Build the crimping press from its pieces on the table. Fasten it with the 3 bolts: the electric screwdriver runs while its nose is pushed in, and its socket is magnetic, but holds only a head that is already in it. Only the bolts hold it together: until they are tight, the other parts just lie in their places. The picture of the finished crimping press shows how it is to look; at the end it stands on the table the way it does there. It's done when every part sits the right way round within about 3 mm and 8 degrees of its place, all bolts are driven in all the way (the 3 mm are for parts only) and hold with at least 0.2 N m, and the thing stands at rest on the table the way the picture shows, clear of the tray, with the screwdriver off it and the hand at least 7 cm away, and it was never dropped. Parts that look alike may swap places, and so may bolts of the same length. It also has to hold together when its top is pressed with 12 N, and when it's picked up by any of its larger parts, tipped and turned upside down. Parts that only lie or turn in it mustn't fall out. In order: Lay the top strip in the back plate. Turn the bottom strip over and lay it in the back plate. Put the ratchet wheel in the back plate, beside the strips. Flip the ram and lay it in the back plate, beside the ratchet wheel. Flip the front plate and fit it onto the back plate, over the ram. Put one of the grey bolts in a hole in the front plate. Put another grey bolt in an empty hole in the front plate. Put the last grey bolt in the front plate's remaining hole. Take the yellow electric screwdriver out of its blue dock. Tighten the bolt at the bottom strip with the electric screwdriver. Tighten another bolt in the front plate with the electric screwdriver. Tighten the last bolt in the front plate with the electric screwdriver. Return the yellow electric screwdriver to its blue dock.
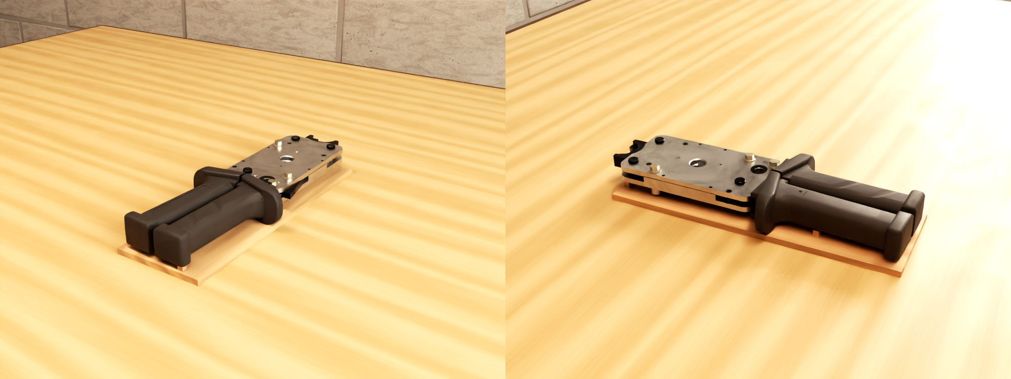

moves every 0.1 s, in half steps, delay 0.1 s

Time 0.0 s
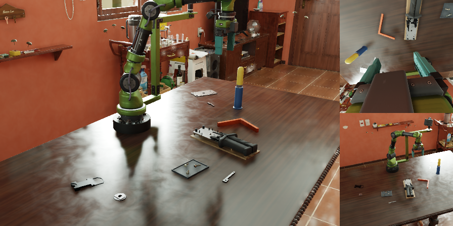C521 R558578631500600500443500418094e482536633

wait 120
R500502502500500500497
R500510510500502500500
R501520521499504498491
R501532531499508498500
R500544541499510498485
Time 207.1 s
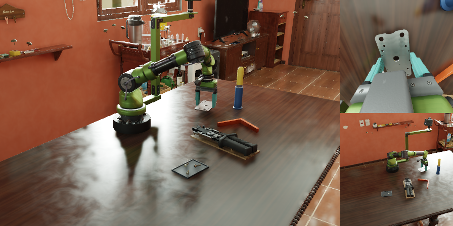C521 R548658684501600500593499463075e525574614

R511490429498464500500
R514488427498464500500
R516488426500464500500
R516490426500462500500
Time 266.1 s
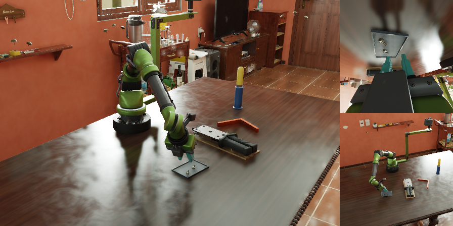C521 R517656542522582553407500538029e474568571

hold
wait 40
R500498498500500500516
R500494492
R500488484500500500540
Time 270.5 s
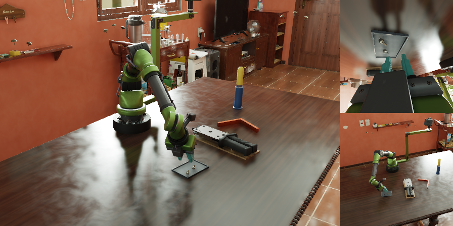C521 R517655542522582553407500537030e474568571

R498478473500500500540
R498474467500500500540
R497478470500500500540
R499484479
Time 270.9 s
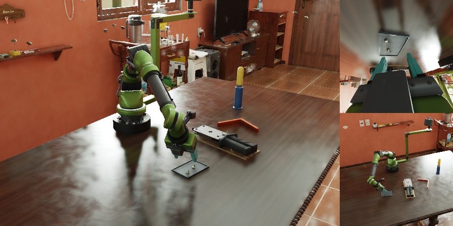C521 R517651537521582553407500537064e474570569

R500490490
hold
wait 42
R500500500500500500494
R503502503502500499500
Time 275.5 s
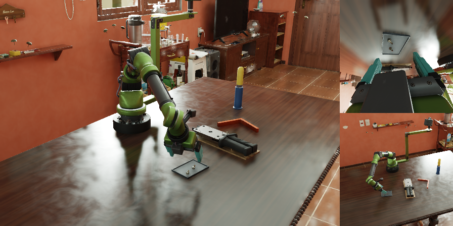C521 R516649534522582553407500537090e474572569

R507506506507498498481
R510512509509494498500
R516514512511492497471
R519516515516492496500
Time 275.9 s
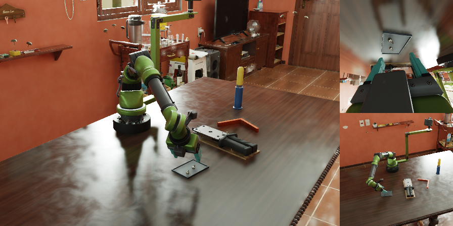C521 R518651536521579558406500535064e475574567

R519518515518492494482
R519516515516492494500
R517514514514492495493
R512510511509494496500
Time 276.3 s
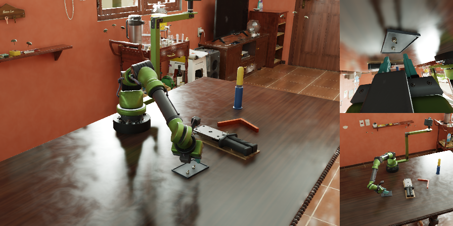C521 R523655539520569569404500528032e479585563

R507506506507496498500
R503502503
hold
hold
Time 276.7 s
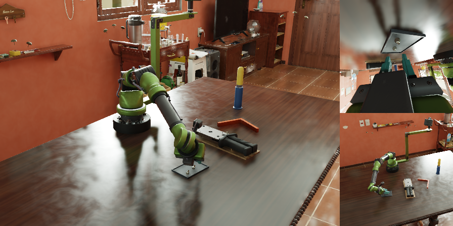C521 R524655540519567572403500526032e480587563

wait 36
R500500500500500500489
R500508498
R500516498500500500486
R500518500
R500518500
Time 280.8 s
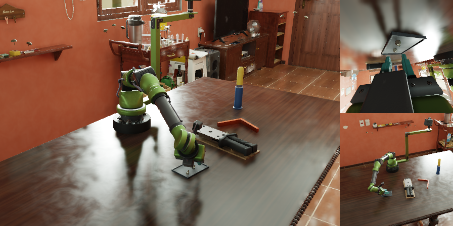C521 R524658540519567572403500526018e480589562

R500518500
R498516501
R498510501
R500504500
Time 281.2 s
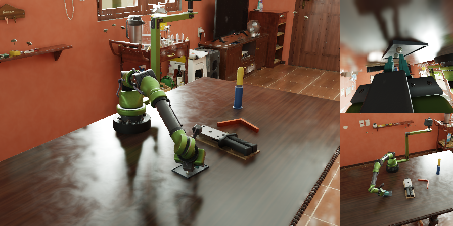C521 R524661540519567572403500526018e480591562

hold
R500500500500500500482
hold
hold
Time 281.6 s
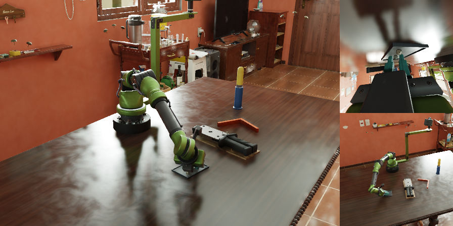C521 R524661540519567572404500526013e480591562

hold
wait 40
R500490500
R500478502
R506470510493500502500
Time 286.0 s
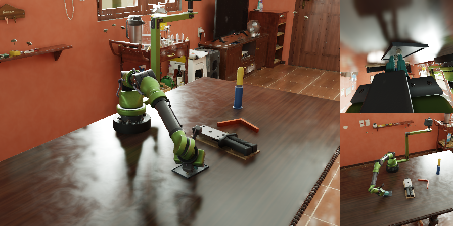C521 R524661540520567572404500526011e480590562

R515468524486504505500
R523464541480506507500
R528460552473506508500e499396555
R533460560469506509500
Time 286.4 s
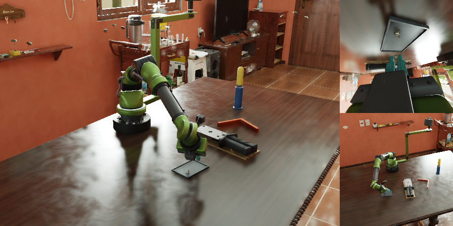C521 R527652547519576562404500529011e480570571

R534462562469508511500
R536466564468508513500
R538474565468508513500
R538482565468508513500
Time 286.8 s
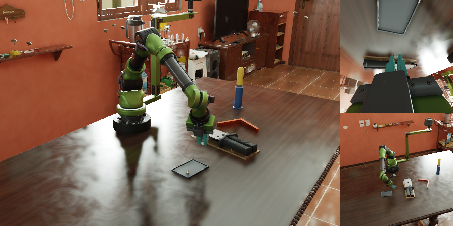C521 R535645561514590540406500535011e482551589

R536488562468508513500
R536494562468506513500
R534500564468506515500
R536506564468508515500
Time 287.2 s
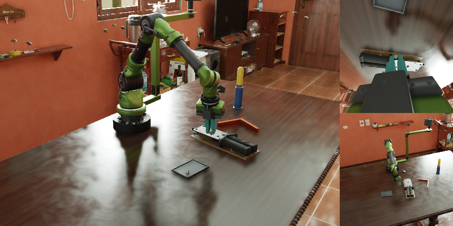C521 R542643573508598519408500539011e485545602

R536510564468510515500
R536510564468508515500
R534512564470508515500
R531514559471508516500
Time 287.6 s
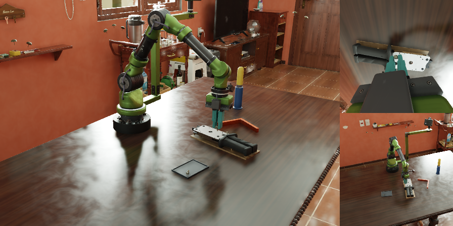C521 R550644587497600494410500544011e492543615

R526512552474508514500
R521510542479506511500
R517508533484504508500
R511510521491502504500e520512509
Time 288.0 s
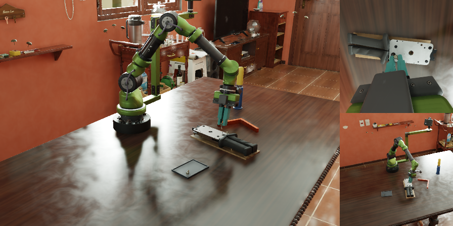C521 R556647599486596475413500549011e502546624

R505514514495502503500
R501512506
hold
hold
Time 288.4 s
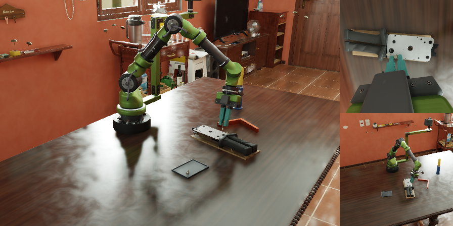C521 R557650602483594470414500550011e505549626

hold
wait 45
R502504500500500498500
R502512499503500495500
R500516498508498494500
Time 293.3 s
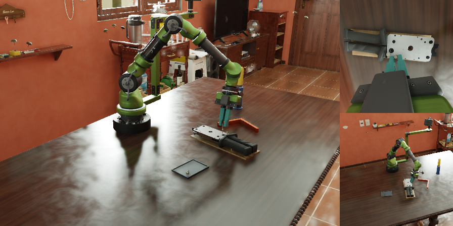C521 R557650602484594471414501550011e505549626

R500516500508498494500
R498512500505500495500
R497506497
R497506495
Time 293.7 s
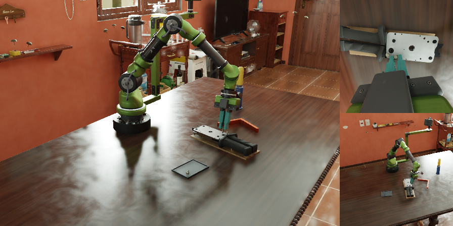C521 R558653602488596475413502550011e504548624

R495506495
hold
R497506497
hold
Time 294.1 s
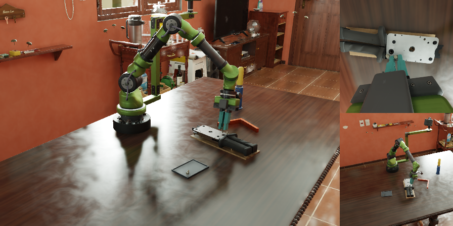C521 R557653601488596475413502550011e504548623

hold
hold
hold
hold
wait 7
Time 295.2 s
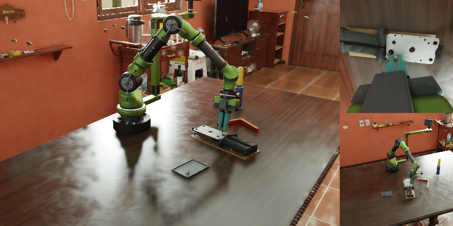C521 R557653601488596475413502550011e504548623

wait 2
R500502500493500504500
R501502502483500510500
R503502503478500515500
R503502503478500515500
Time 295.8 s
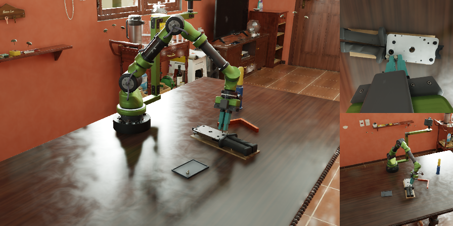C521 R557654601483593467413502550011e507550626

R503504503476500513500
R503506505476500513500
R501504502484500508500
hold
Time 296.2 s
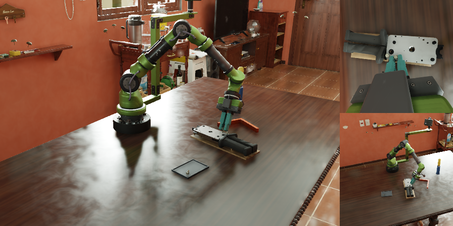C521 R558655602473584452413501550011e513555632

hold
hold
R502500500500500500515
R502500500500500500505
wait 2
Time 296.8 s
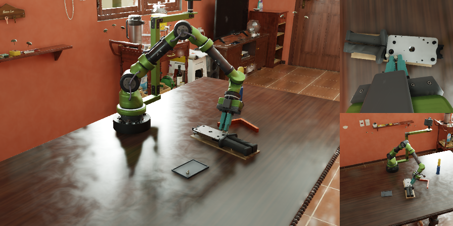C521 R558655602473583451413501550011e514556633

hold
hold
hold
hold
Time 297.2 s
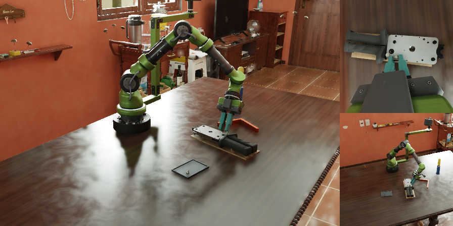C521 R558655602473583451413502550016e514556633

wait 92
R498490500
R496478499502500500504
R493474488507498498500
R486478472514496493500
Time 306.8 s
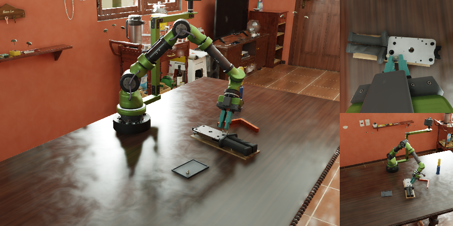C521 R557651601474584453413501549016e511553632

R478484457521494489500
R474490448526492486500
R471490441530492485500
R468488439532492485503
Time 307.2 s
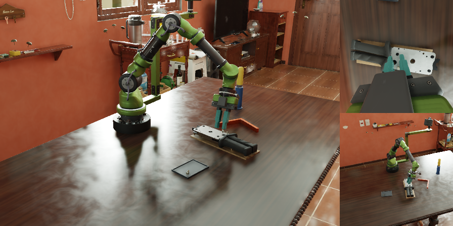C521 R551648590485594469411501545020e501546623

R468490439532492485500
R468492437532492485500
R467494434532492485500
R467492434534492486504
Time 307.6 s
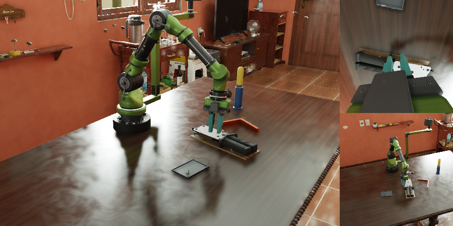C521 R544646576497600493408500539023e491543611

R464496436534490486500
R464500436534490486500e471522427
R464504436534490488500
R466506436533492490503
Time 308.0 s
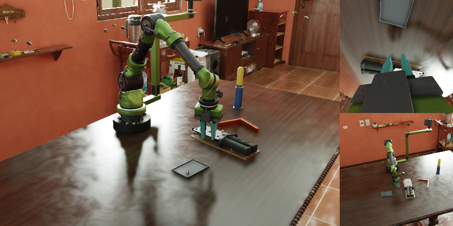C521 R537646564506598516406500534027e486546600

R464510438533492490500
R461514439533490490500
R463518440535490490500
R466520438535492490500
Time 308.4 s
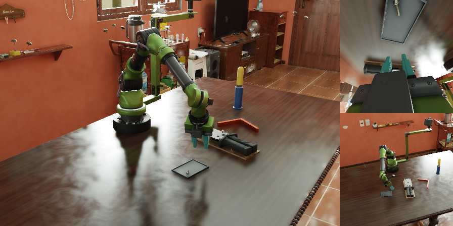C521 R529648550512590542404500528030e482557583

R465522440533492492500
R464522444531492491500
R469520451529492493500
R475516459524494496500
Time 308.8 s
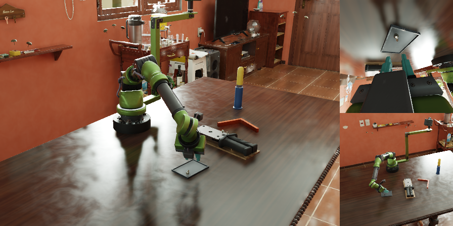C521 R521653537514576564402500522030e480579566

R480512470517496496500
R488508481511498497500
R497504489
hold
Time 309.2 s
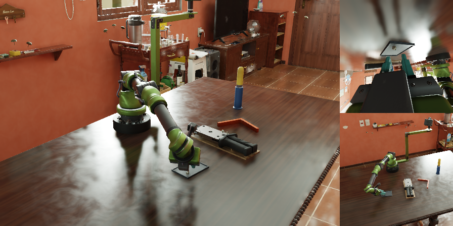C521 R518655531514567573402500519030e482603560

hold
hold
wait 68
R500502500500500500490
R500508500
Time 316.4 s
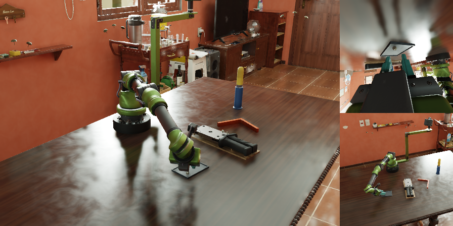C521 R518655531514567573402500519030e482603560

R500516500500500500486
R500520502
R500522502
R500520500
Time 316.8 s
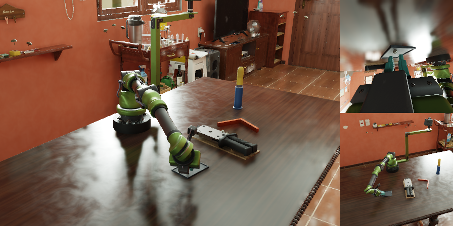C521 R518658531514567573402500519016e482604560

R498518500
R498510500
hold
R500502500500500500484
